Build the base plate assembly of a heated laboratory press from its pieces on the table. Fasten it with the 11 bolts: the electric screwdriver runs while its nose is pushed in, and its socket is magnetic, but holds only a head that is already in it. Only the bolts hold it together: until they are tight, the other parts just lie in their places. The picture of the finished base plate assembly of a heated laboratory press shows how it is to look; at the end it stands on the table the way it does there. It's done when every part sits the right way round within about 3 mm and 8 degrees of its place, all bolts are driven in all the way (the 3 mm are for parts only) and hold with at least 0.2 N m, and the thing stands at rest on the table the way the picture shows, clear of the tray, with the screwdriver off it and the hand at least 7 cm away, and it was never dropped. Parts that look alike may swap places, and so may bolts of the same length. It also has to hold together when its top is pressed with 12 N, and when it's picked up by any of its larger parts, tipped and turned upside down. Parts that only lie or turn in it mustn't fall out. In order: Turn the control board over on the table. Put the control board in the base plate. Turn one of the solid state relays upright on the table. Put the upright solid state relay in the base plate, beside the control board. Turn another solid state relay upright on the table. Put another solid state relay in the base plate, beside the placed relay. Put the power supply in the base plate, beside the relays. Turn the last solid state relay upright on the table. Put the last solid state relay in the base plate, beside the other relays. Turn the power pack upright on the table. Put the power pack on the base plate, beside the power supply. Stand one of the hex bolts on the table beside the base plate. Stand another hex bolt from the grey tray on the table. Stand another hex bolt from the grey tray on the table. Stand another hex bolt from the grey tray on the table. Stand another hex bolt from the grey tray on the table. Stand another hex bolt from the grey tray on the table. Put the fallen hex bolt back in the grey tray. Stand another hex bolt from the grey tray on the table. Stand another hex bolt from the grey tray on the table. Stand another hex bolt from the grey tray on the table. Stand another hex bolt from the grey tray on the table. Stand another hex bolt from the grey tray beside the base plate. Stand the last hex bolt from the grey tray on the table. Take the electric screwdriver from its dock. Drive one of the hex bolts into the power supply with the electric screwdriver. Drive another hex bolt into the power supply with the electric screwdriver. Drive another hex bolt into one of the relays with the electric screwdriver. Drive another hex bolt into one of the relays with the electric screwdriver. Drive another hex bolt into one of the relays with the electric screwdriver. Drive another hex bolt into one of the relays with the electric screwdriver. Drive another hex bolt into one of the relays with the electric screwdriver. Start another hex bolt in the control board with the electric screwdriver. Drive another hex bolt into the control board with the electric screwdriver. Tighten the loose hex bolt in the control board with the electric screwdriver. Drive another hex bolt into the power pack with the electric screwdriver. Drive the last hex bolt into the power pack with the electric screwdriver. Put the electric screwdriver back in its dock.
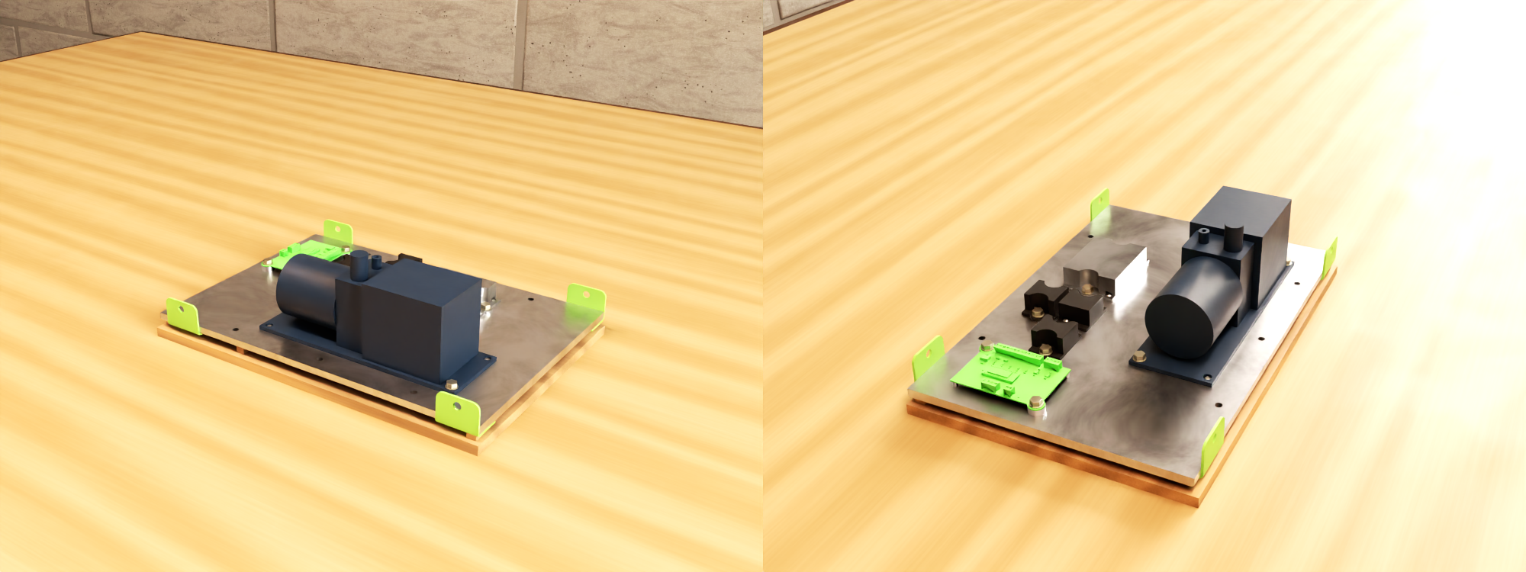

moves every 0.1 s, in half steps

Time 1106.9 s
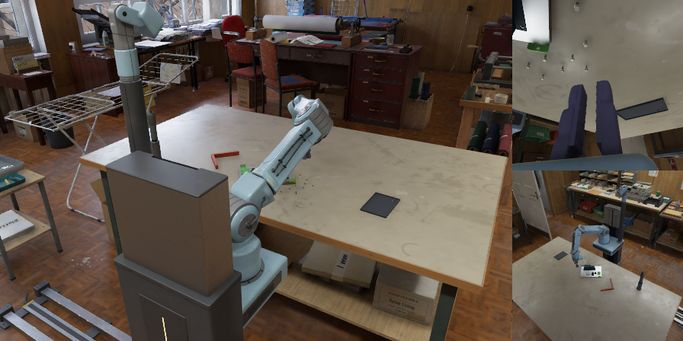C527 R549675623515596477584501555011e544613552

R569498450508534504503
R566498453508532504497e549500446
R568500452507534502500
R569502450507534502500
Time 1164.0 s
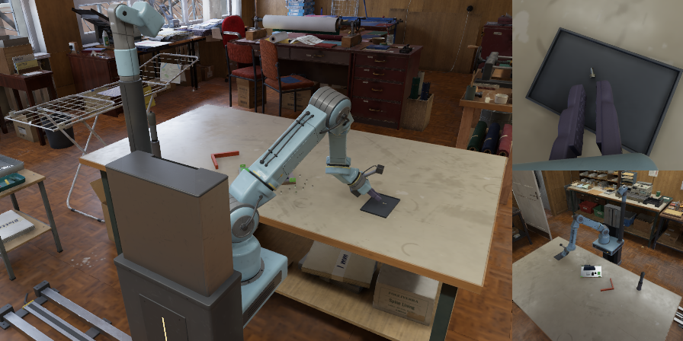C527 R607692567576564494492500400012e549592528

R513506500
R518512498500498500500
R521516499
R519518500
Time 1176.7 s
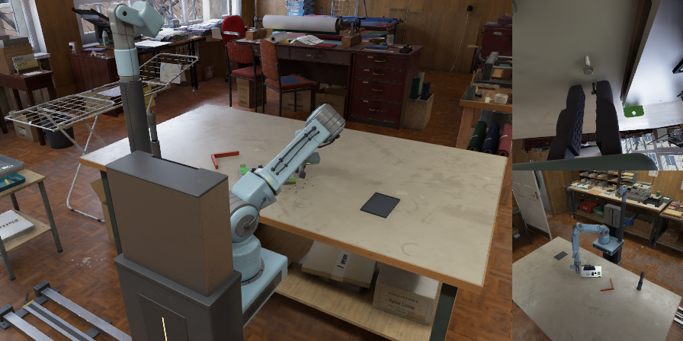C527 R541697638490589544402498481013e550610545

R498496501
R496486499
R496474499
R500472500
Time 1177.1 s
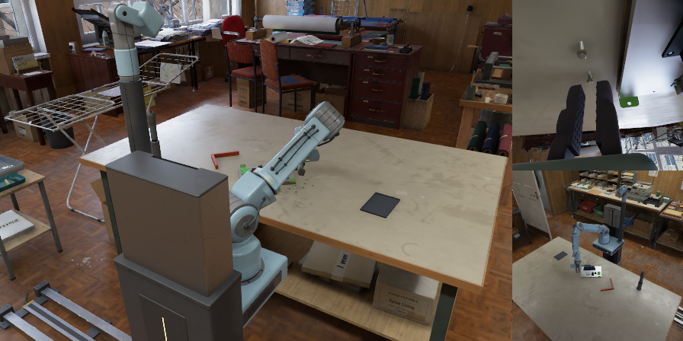C527 R540693638490589544402498482013e549608544

R502478499
R500486500
hold
hold
hold
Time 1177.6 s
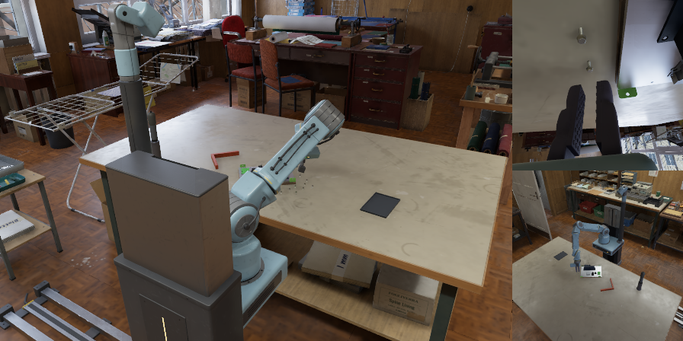C527 R540690638490589544402498481013e549607543

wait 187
R497498499498500501504
R487492498496498501500
R473480497495492498500
R453466493490486495500
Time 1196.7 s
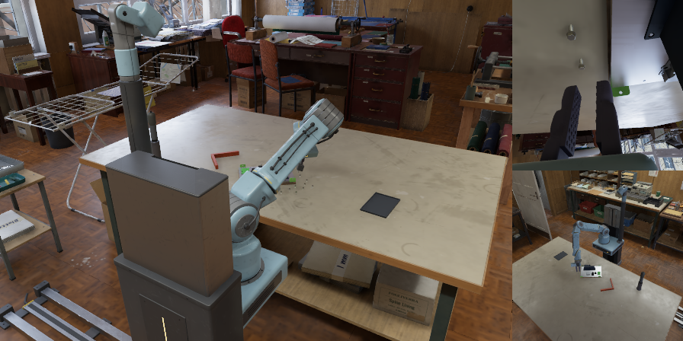C527 R537688637489591541402498479017e547605544

R437454491486484497506
R428448490483480495500
R428448490483480493505
R424444489483480493500
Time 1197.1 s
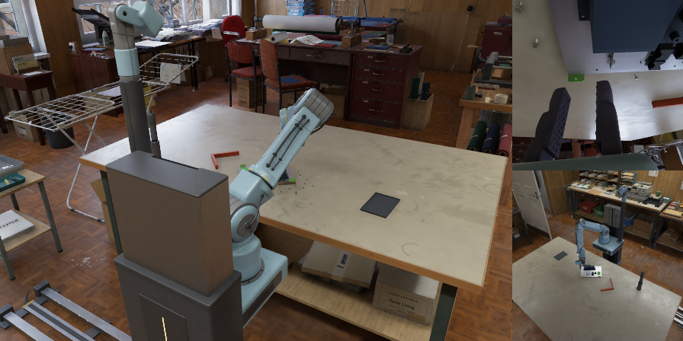C527 R522678635488595529406499466028e539597546

R426444488483478493505
R428446490482478492500
R426448490484480491505e449478518
R425446491484480491500
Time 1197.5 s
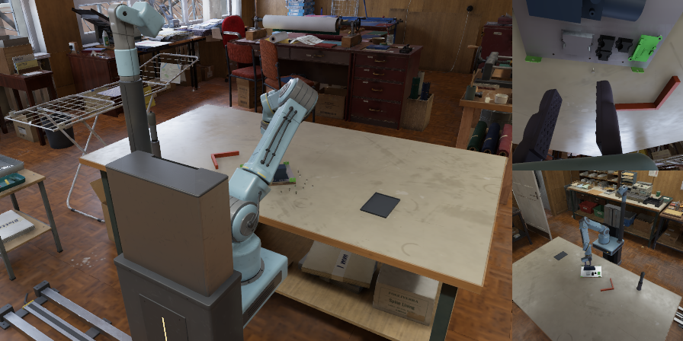C527 R506665633491598515413499451037e528591549

R426446490484480491506
R426446490485480488500
R428446490485480488504
R430446489486480490500
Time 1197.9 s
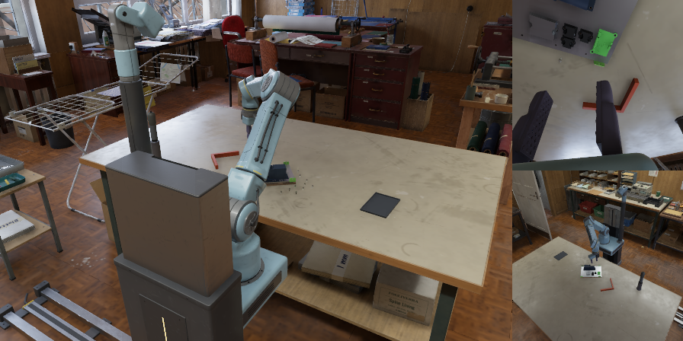C527 R490653630497600502421499439045e514586553

R431446491487480488500
R426444490487478488500
R426446490486478486500
R430444489486480486500
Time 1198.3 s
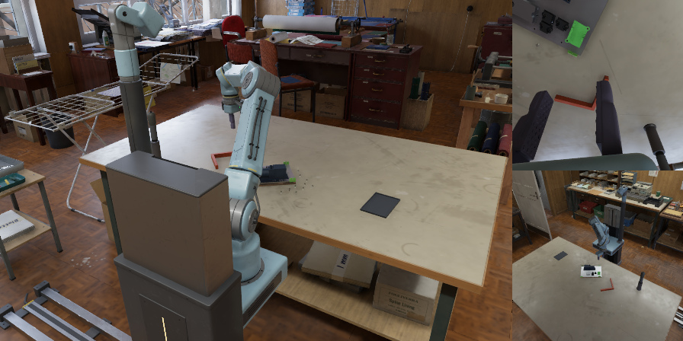C527 R476643629505600494430500428046e499583556

R428446490489480487505
R433450492489480487500
R440454494491484486500
R456468495494488489497
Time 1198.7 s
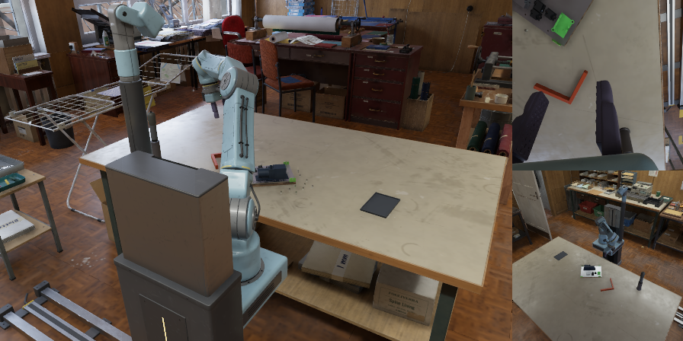C527 R460630626518597487443500418051e483583559

R473480497496492495500
R491492499
hold
hold
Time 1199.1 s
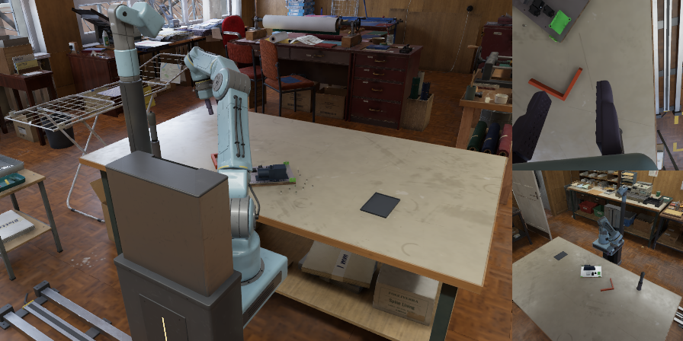C527 R456627626521597486445500416048e479584559

hold
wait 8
B500502500
B500509500
B500520500
